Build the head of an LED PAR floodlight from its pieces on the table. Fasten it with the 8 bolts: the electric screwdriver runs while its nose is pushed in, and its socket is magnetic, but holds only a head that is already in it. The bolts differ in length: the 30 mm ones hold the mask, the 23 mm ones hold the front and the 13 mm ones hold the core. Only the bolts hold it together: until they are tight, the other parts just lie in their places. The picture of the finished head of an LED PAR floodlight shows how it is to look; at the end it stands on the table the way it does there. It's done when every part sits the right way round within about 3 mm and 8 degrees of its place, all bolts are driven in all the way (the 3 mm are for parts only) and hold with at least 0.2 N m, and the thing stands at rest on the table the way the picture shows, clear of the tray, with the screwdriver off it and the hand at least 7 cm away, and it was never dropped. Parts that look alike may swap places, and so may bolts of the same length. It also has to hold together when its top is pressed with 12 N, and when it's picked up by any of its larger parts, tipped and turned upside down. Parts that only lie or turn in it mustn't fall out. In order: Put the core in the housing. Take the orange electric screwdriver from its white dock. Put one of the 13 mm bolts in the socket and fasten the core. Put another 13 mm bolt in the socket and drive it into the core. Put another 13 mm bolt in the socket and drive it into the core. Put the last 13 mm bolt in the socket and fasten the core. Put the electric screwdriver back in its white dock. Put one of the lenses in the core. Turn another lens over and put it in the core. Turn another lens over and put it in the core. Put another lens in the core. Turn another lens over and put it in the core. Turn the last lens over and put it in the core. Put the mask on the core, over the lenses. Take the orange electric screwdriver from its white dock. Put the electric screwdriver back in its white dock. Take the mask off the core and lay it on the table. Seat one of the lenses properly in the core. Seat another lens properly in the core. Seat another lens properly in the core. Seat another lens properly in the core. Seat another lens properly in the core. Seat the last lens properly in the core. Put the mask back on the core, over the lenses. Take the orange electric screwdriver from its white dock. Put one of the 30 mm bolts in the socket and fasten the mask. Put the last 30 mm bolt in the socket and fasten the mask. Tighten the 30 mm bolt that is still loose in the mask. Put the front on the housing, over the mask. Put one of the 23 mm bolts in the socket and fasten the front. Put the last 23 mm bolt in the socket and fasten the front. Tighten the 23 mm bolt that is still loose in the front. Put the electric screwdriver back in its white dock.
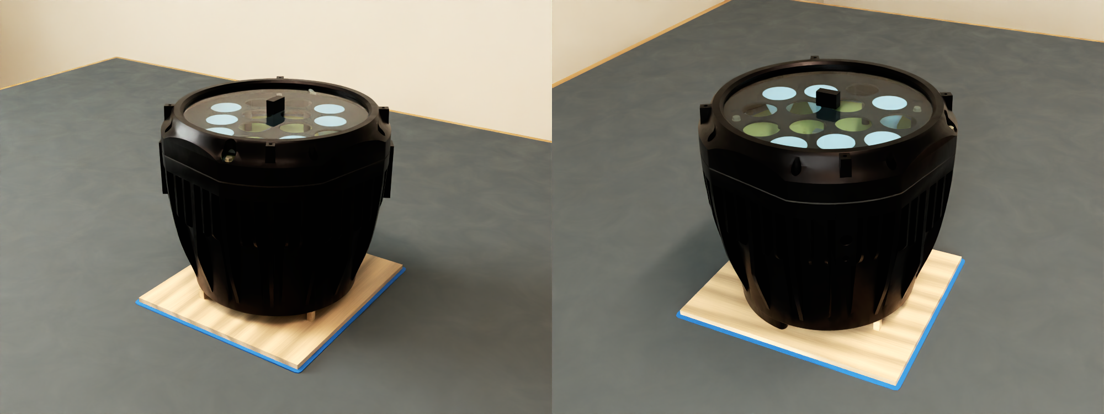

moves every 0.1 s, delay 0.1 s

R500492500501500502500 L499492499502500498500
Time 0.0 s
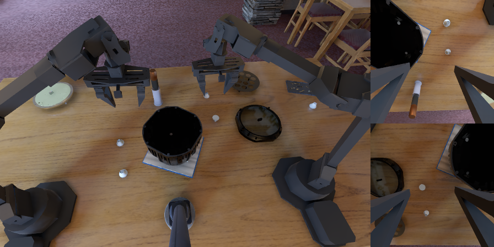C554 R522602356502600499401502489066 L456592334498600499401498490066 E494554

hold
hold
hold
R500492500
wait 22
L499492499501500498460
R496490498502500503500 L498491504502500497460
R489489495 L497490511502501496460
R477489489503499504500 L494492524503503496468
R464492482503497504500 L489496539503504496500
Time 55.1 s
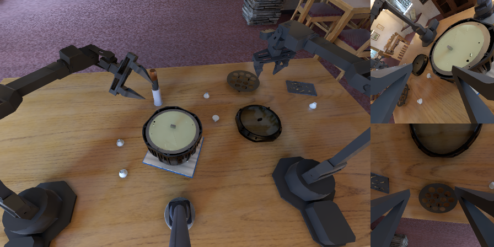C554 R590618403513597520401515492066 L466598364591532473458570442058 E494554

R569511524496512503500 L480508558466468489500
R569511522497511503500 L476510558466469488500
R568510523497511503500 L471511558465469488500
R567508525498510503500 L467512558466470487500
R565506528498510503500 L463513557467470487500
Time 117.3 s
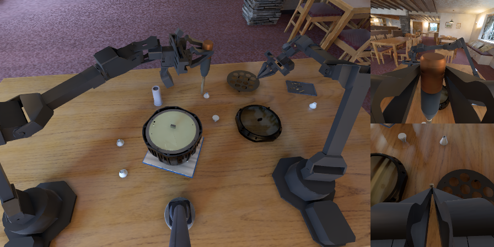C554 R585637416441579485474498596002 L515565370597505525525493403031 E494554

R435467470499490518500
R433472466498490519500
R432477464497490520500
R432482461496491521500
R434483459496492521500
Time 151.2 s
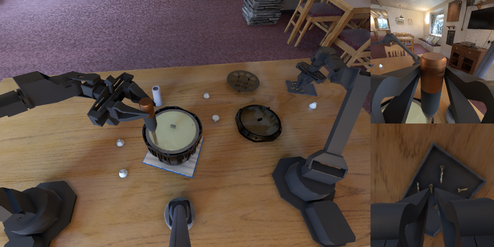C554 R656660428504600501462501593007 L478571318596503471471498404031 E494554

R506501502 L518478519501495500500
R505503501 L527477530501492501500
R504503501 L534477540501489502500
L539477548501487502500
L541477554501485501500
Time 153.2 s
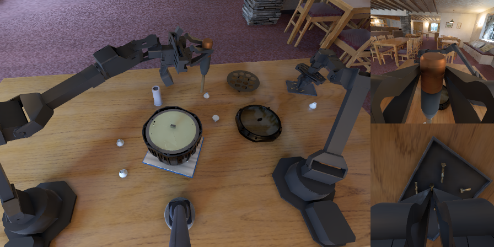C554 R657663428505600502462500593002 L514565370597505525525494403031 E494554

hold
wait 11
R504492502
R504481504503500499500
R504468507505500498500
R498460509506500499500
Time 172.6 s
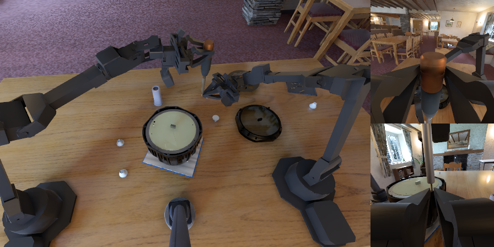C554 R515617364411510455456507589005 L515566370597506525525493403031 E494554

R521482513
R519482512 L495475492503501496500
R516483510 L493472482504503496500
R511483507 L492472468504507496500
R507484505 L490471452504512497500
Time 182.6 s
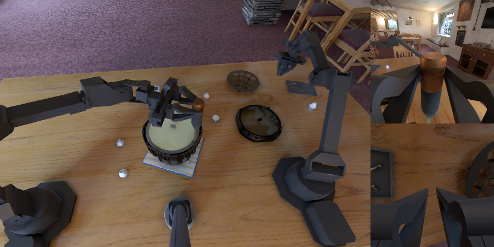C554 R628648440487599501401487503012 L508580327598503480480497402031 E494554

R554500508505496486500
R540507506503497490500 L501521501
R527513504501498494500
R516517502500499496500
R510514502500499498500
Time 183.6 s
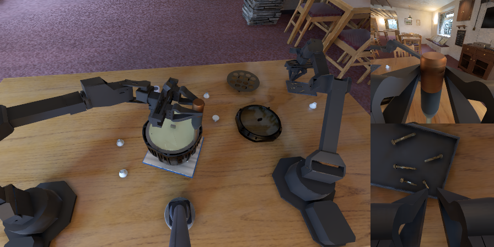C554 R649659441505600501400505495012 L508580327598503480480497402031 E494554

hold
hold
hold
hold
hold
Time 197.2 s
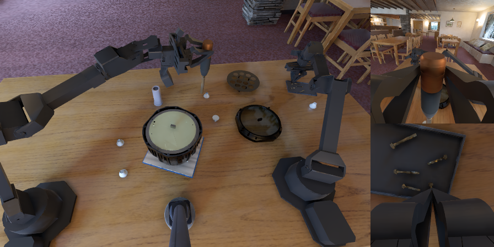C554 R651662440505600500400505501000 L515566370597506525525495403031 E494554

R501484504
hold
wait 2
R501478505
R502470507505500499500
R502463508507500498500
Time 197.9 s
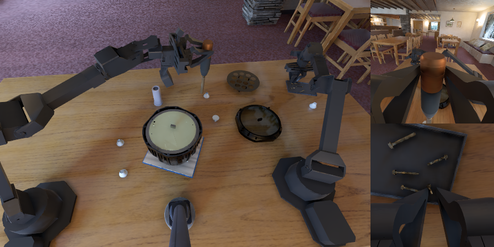C554 R651662440505600500400505501012 L515566370597506525525495403031 E494554

R502461509
R502463507
R502462507
hold
hold
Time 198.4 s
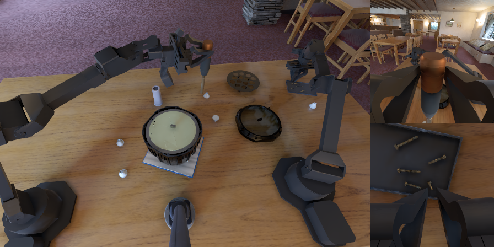C554 R651658441505600501400505501012 L515566370597506525525495403031 E494554

R502471506
hold
hold
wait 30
R502479504505496499500
R503484502505492499500
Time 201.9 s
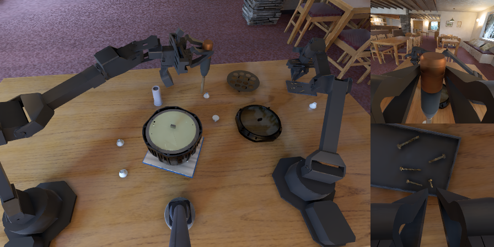C554 R651657441505600501400505501012 L515566370597506525525495403031 E494554

R503487501505489499500
R504487501506489499500
R504487502
R505486503
R504487504505499499500
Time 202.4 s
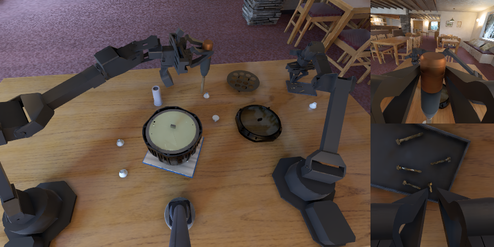C554 R651661440505600502401505489012 L515566370597506525525495403031 E494554

R504486505
R504485505
hold
R504483504
R504481504504500499488
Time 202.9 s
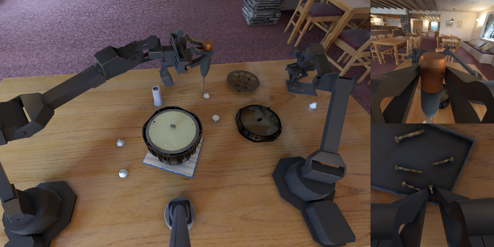C554 R651662440505600503401505488012 L515566370597506525525495403031 E494554

hold
hold
R504481504
hold
hold
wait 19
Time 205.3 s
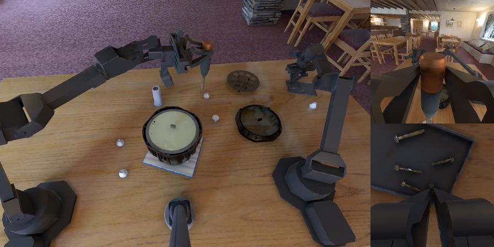C554 R651662440505600503401505488002 L515566370597506525525495403031 E494554

hold
hold
hold
hold
hold
hold
hold
R504481504
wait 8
R504480504
R503474505
R502467506505500499500
R497460507506501500500
R488456507506501501500
R475454502504503505500
R461453498503503508500
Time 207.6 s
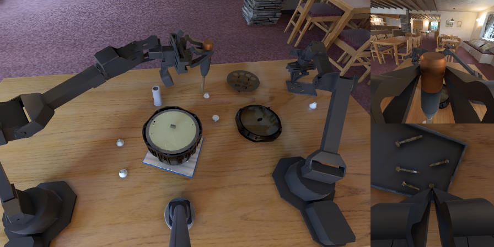C554 R649658439502600502401502490002 L515566370597506525525494403031 E494554

R445456492501504512500
R433460486499505515500
R427462481498506517500
R425462476497506517500
R427461473497506517500
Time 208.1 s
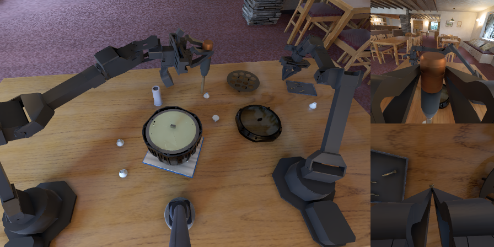C554 R626651433482598496402482499002 L515566370597506525525494403031 E494554

R429461470495507517500
R431461468494507517500
R433462466493507516500
R434462463492507516500
R435461461492506516500
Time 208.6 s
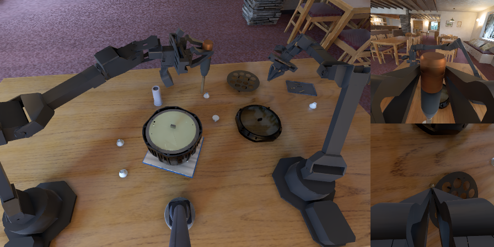C554 R602643422463592488407464511002 L515566370597506525525494403031 E494554

R438461458491506516500
R441462456490506515500
R443462454488507515500
R443463452487507515500
R441466453485507515500
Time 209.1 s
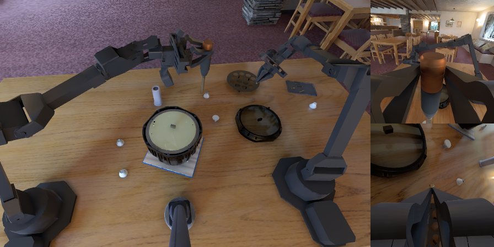C554 R577633403442578475419449530002 L515566370597506525525494403031 E494554

R440472455484507515500
R436481460480507515500
R434489465477508515500
R431494467473508514500
R430498467471509513500
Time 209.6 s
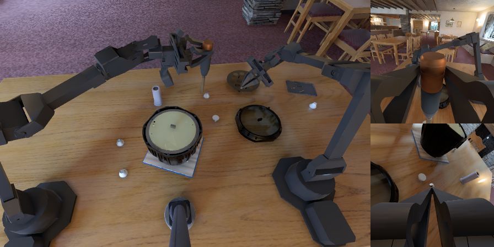C554 R553629388426556463434449555002 L515566370597506525525494403031 E494554

R430500465467509512500
R431499463465510511500
R433497461463511509500
R435496461461511507500
R440495463463510505500
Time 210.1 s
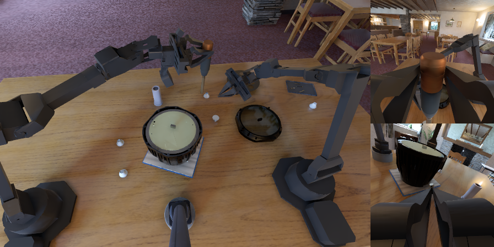C554 R529631375416528454447471580002 L515566370597506525525494403031 E494554

R446494467468508504500
R458487475477506503500
R470480482486504503500
R482476490
R491474495
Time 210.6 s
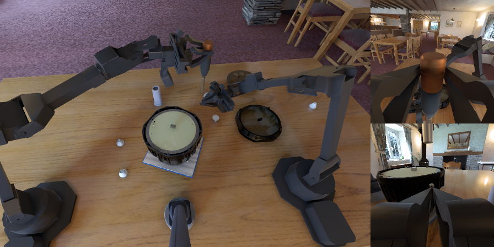C554 R511629363411508455455503589002 L515566370597506525525494403031 E494554

R496473498
R498476499502501503500
hold
hold
hold
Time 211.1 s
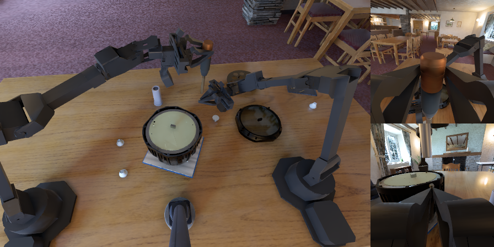C554 R510626363410507456456504590002 L515566370597506525525494403031 E494554

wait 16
R499485499
R500481500
R502475501
R503471502
R503469502
R503469503
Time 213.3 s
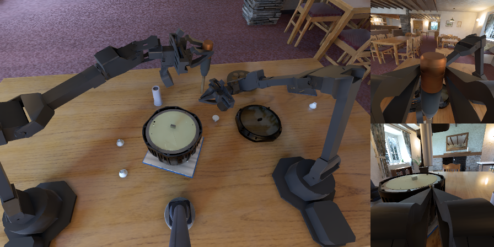C554 R511623363411507456456505590002 L515566370597506525525494403031 E494554

R503468503
R503470503
R502472502
R502475503
R502477502
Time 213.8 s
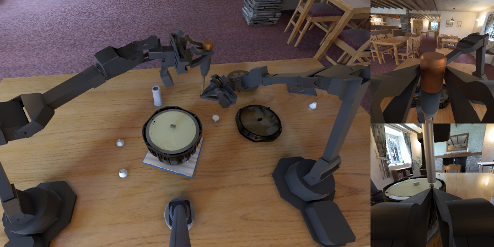C554 R512618363411507456456505590002 L515566370597506525525494403031 E494554

hold
R501480503
R501480503
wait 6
R502480503
R503479504
R504478505 L496478496502500497500
R504477505 L496481496
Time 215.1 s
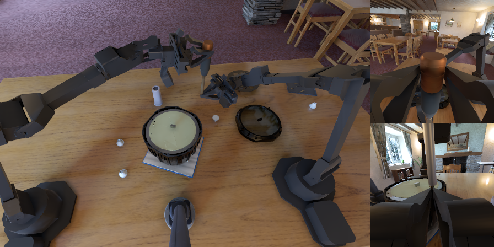C554 R512617363411507456456506590002 L515566370597506525525494403031 E494554

R504477505 L497483496501500498500
L497486497
R500477503 L497487497
R498476502
R496477501
R494479501
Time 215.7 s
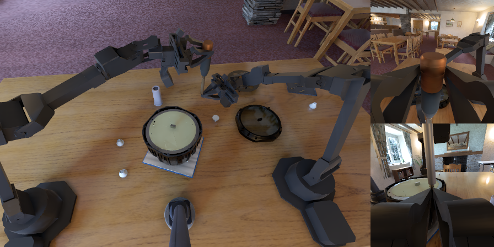C554 R512617363411508456456506590002 L515566370597506525525494403031 E494554

R493481500
R492484500
R492485500
R492485499
R492485498
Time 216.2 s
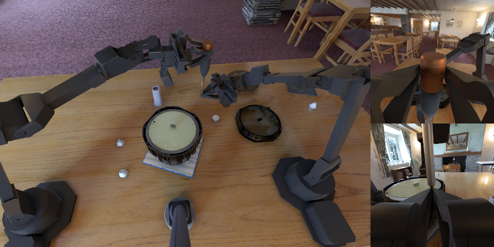C554 R512617363410508457457505590002 L514566370597506525526494404031 E494554

hold
R494486498
R498488498
R500486498
R502483497
R502481497
R502481498
R502481499502500503500
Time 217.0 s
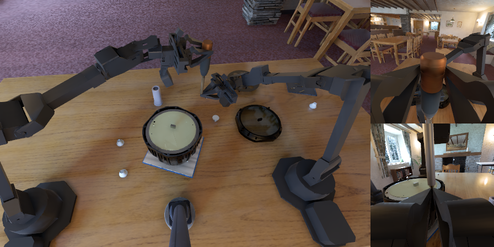C554 R512617363410508456457504590002 L515566370597506525526494404031 E494554

hold
R501481499
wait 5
R501480499503500503509
R501477500
R501475501
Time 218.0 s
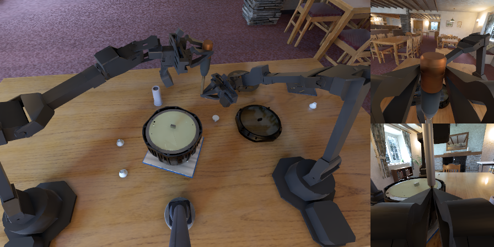C554 R512617363411508456456506590002 L515566370597506525525494403031 E494554

R501473502
R502472502
R502471503
R502471503
hold
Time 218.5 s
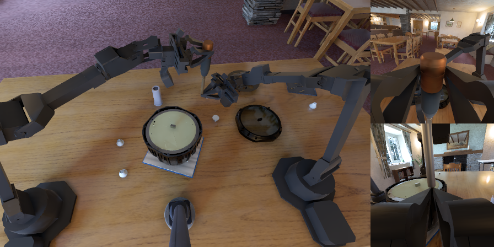C554 R512616363411509455456507590003 L515566370597506525525494403031 E494554

hold
L497487497502500499500
hold
R501473503
R501473503504501506509
R501472503 L497487498
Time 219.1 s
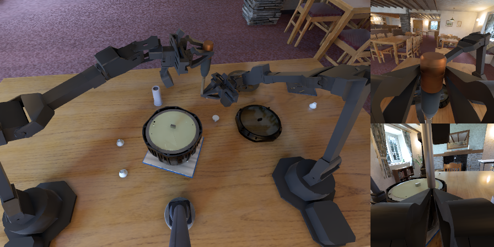C554 R512616363411509455456507589003 L515566370597507525525494403031 E494554

R501470503505501507500 L498493499501500499500
R501466503 L499499500501500500500
R500463503505501508500 L501506501500501502500
R500460503505501509500 L502513502500501503500
R500457503506501510500 L503521503499501504500
R500454504 L503525505499501505500
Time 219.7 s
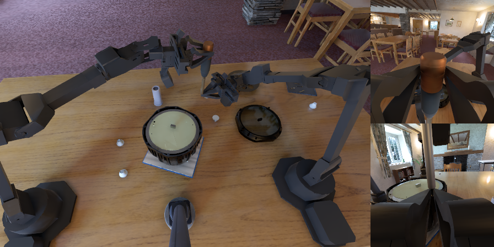C554 R512616363411509455456507589003 L515567370597507524525494403031 E494554

R500454503506502511500 L503524505
R499491501502500502500 L496482497502500497500
hold
hold
R499489501
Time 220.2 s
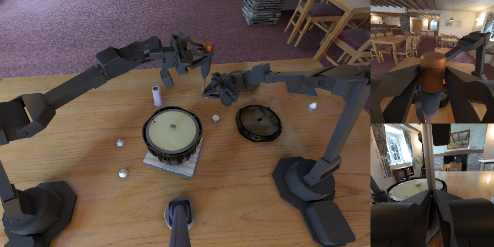C554 R513616363411510455455507589003 L515567370597507524525493403031 E494554

hold
hold
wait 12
R499489501501501503514
R499489501501501503506
L497483497
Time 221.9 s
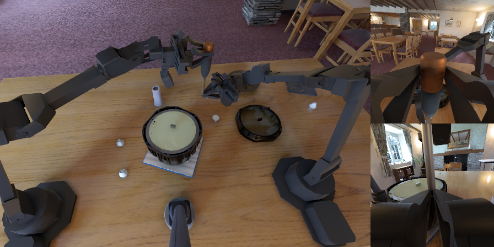C554 R513616363411510455455507589004 L515567370597507524524493403031 E494554

L496479498
R499490501 L497477498502500497500
R500493501 L497476497
R501497501 L497476498
R502500501
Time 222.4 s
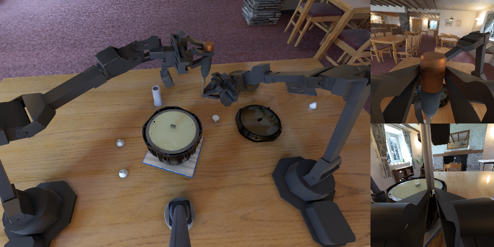C554 R512616363411509455456506590007 L515566370597507524524493403031 E494554

R505501502 L497476497
R508501505
R513497509
R518490512502500502500
R520485514503500502500
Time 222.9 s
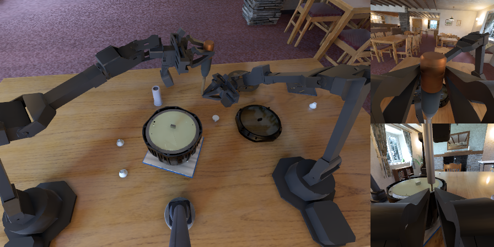C554 R514617363411508455456506589007 L515566370597507524524493403031 E494554

R521483515
R520482514 L493476496
R517484511 L484473494503501496500
R513485508 L473472491504502497500
L458472489504504498500
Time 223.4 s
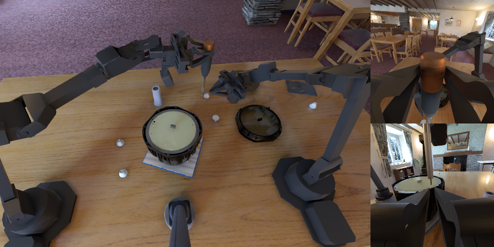C554 R522616368411508455456506589007 L515567369597508523523493403031 E494554

L444468487504506498500
L434471482504508498500
L429475476504510497500
L428477468504511495500
L429477462504511493500
